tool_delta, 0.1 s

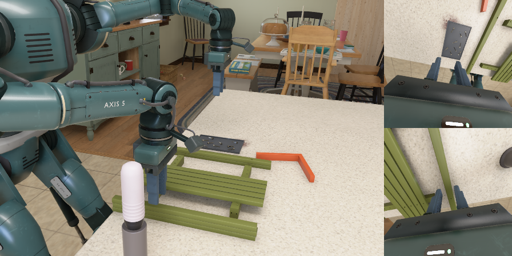R -62 390 623, -1 100 0, -29 0 -96, 30. L 87 281 1044, 0 100 0, -29 0 -96, 34. Base. Camera 452, 1 36 93, 100 -2 0

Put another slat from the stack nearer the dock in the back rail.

R499501518500500500500 L500500500 B500500500
